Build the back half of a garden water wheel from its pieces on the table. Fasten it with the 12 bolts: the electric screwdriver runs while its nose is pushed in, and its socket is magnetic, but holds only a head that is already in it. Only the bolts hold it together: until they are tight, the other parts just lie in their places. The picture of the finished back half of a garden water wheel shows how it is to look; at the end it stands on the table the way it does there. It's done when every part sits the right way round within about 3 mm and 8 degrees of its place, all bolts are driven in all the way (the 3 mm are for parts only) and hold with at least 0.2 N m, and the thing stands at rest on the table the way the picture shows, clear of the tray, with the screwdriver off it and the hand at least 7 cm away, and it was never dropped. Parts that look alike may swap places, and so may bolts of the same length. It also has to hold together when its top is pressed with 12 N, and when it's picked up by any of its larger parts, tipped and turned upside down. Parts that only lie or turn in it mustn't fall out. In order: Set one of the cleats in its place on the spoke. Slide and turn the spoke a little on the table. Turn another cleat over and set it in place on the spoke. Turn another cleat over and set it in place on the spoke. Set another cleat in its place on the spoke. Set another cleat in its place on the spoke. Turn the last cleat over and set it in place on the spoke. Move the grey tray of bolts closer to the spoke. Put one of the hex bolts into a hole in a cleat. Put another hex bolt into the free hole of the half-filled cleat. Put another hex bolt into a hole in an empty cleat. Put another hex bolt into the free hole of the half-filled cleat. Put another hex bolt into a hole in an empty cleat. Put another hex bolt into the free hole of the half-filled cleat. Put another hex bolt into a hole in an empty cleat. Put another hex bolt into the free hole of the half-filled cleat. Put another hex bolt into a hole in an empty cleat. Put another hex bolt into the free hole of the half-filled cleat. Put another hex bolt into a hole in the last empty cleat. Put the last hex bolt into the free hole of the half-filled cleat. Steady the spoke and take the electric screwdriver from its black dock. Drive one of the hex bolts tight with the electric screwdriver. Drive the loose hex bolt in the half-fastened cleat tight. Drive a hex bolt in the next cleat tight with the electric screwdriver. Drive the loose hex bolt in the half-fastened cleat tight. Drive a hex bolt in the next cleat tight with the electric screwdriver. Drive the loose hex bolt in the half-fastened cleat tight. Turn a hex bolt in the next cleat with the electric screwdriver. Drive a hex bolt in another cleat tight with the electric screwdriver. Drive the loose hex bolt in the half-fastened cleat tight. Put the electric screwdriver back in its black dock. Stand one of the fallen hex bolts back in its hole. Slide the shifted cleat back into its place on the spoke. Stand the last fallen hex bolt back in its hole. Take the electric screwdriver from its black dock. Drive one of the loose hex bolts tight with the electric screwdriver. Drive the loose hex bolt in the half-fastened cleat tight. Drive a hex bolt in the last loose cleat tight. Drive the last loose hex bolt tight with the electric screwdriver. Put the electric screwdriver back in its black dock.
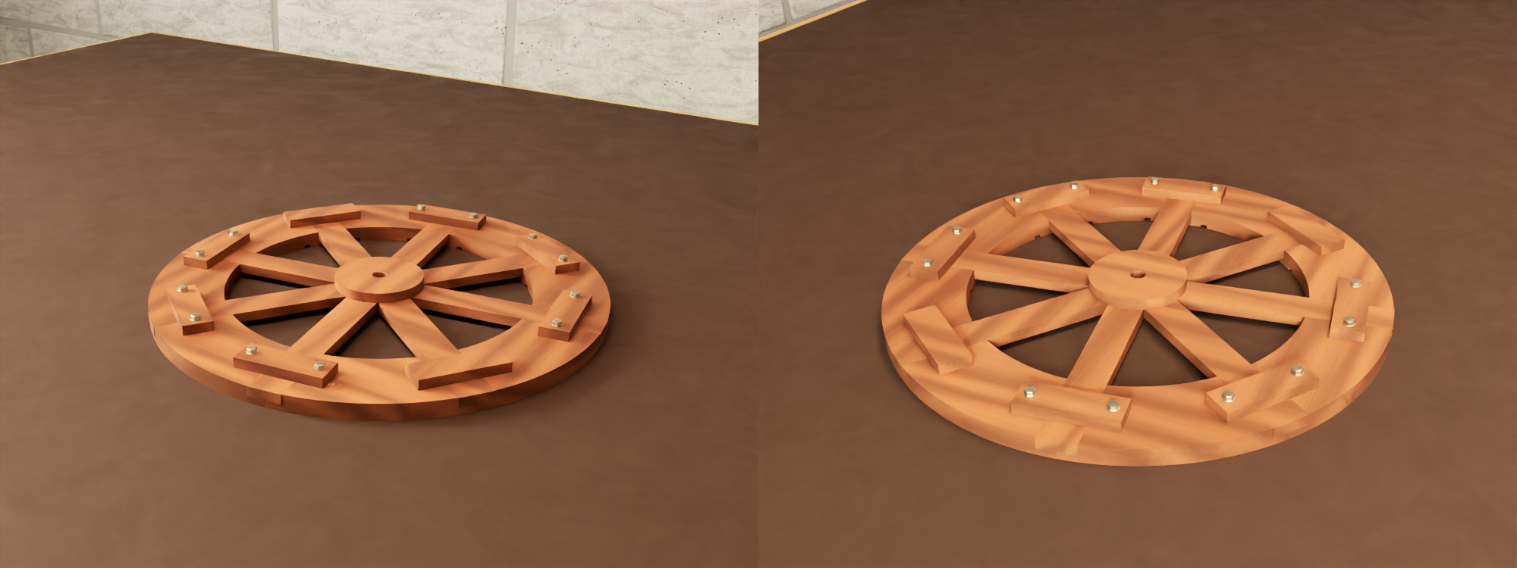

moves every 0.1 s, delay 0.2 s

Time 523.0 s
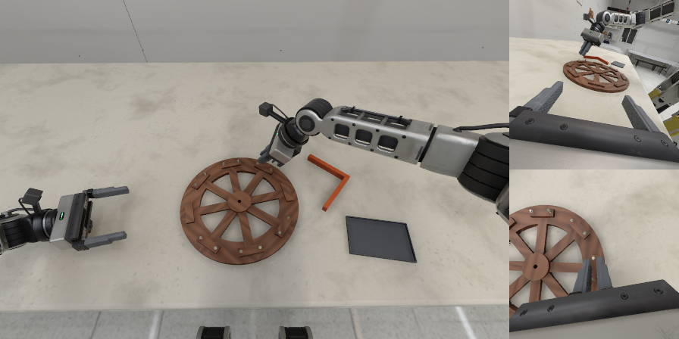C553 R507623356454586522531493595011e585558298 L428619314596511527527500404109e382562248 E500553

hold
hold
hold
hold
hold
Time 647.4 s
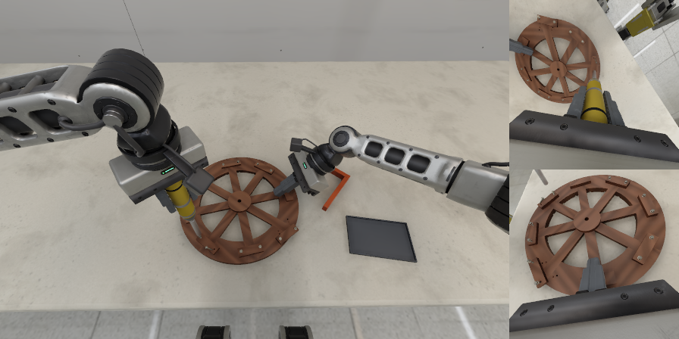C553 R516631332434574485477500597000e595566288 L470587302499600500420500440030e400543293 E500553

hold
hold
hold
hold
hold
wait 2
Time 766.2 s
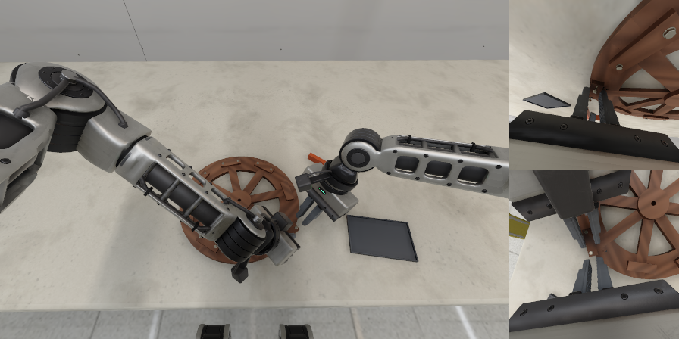C553 R526625305468594485444494583012e604555279 L518631299546582535440500580018e439545305 E500553

hold
hold
hold
hold
hold
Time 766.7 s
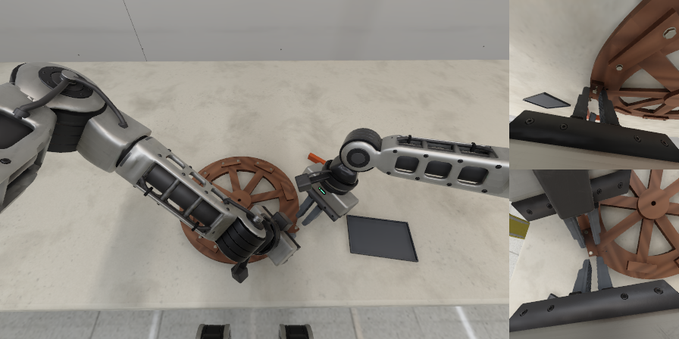C553 R526625305468594485444494583012e604555279 L518631299546582535440500580018e439545305 E500553

hold
R500501499
R499503498500500499500 L499502500
R497506497 L499503500
R496508496
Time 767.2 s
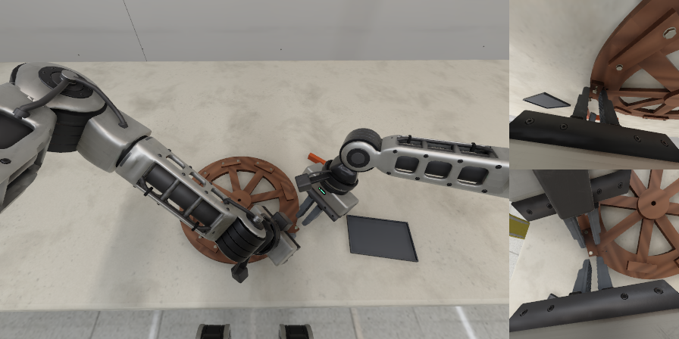C553 R526626304469594485444495583012e604555279 L518631299546582535440500580018e438545305 E500553

R497508496
R498507497 L499504500
R498506498
R499505499 L499504499
R500504500
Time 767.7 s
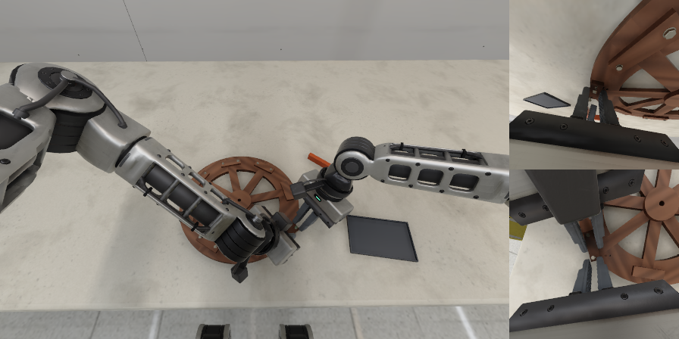C553 R524630303469594485444495583012e603558279 L518631299546581535440500580018e438545305 E500553

hold
hold
hold
hold
hold
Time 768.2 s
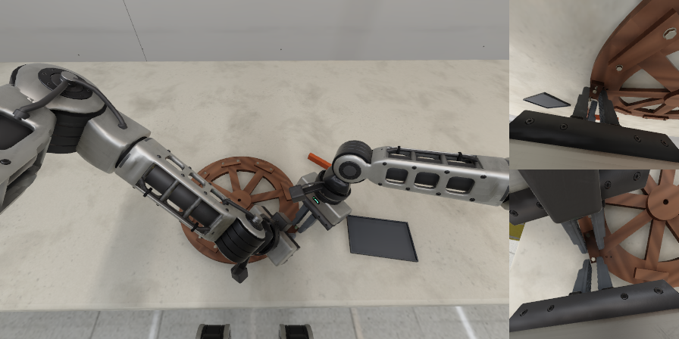C553 R524631303469594485444495583012e602558279 L518631299546581535440500580018e438545305 E500553

hold
hold
hold
hold
hold
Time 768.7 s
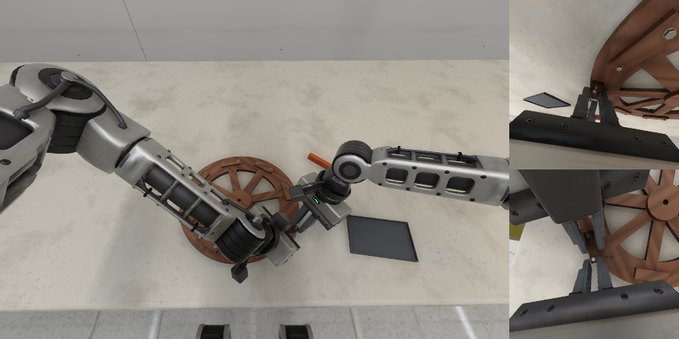C553 R524631303469594485444495583012e602558279 L518631299546581535440500580018e438545305 E500553

hold
hold
R500501500500499500489
hold
hold
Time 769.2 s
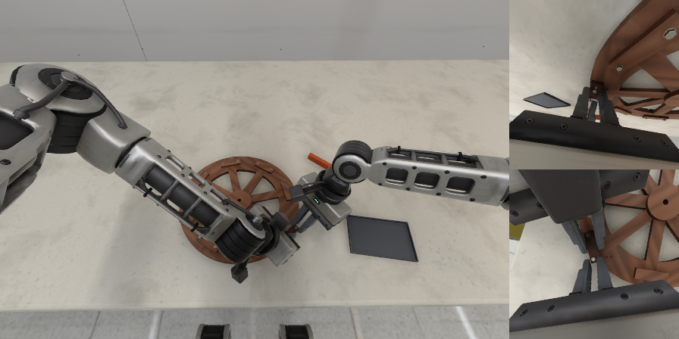C553 R524631303469594485444495582007e602558279 L518631299546581535440500580019e438545305 E500553

R500500500
hold
hold
hold
hold
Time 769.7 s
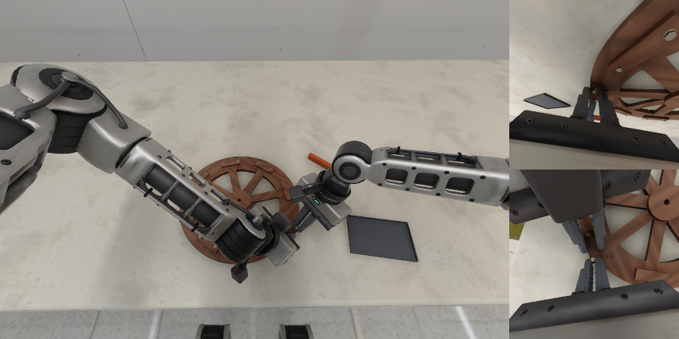C553 R524631302469594485443495582007e602558279 L518631299546582535440500580019e439545305 E500553

hold
hold
R500501500500500499500
hold
hold
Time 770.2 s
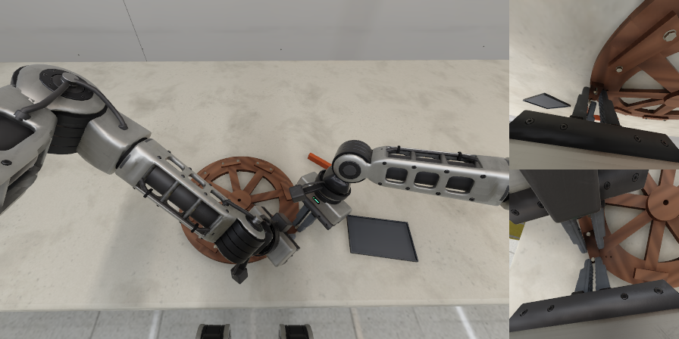C553 R524631303469594485444494582006e602558279 L518631299546582535440500580019e438545305 E500553

hold
hold
hold
hold
hold
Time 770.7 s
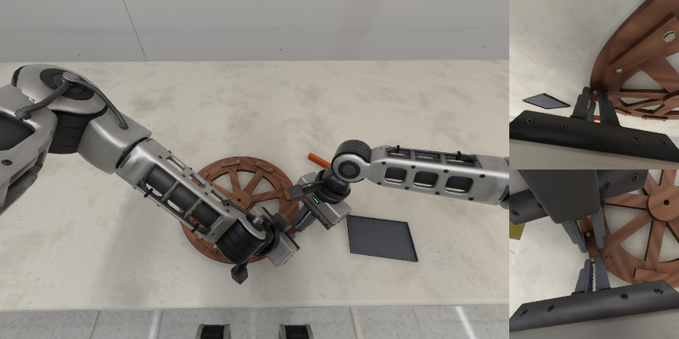C553 R524631303469594484443495582007e602558279 L518631299546582535440499580018e439545305 E500553

L500503500499500500500
hold
hold
hold
hold
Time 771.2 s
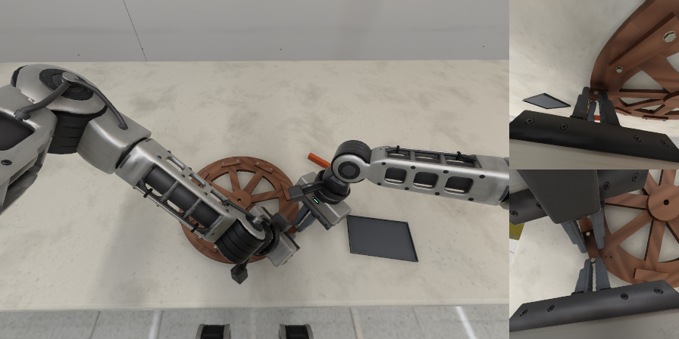C553 R524631303469594485443495582007e602558279 L518631299546582535440500580018e438545305 E500553

R500500500500501501500
hold
hold
hold
hold
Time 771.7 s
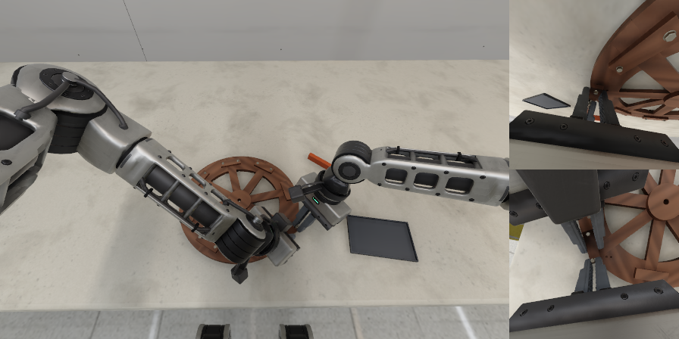C553 R524631303469594485444495583007e602558279 L518631299546582535440500580018e438545305 E500553

R501500500499499500500
hold
hold
R500500500
hold
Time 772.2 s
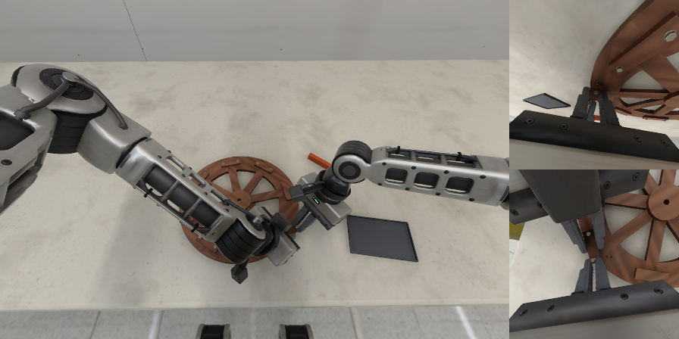C553 R524631303469594485444495582007e602558279 L518631299546582535440500580018e438545305 E500553

hold
hold
hold
hold
hold
